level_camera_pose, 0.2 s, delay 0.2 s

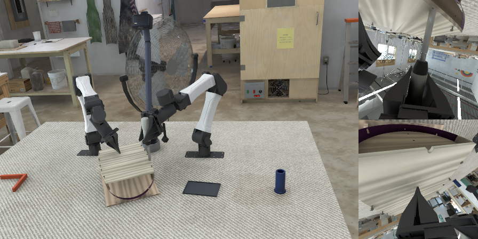R -339 723 1461, 54 78 -32, 77 -31 55, 0. L -204 629 1364, -71 26 -66, 68 0 -73, 29. Camera 852, -3 37 93, 100 8 0
R415681615554578468577469555000 L449657591429526434568500427029

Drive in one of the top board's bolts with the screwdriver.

R415681615554578469577469555000 L448649590428518433568500427019
